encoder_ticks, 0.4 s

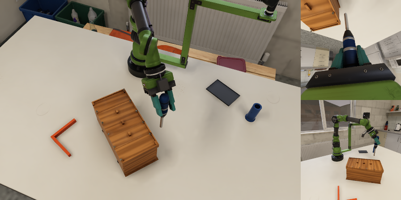R joints 22 12 56 93 -12 52 -32, 429 261 322, 41 45 -79, -74 68 0, 38. Camera 871 370 1014, -54 -20 -82, -36 93 1
2304,2179,2683,3103,1911,2639,1683,38

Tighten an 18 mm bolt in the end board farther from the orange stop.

2349,2206,2697,3082,1888,2646,1675,28
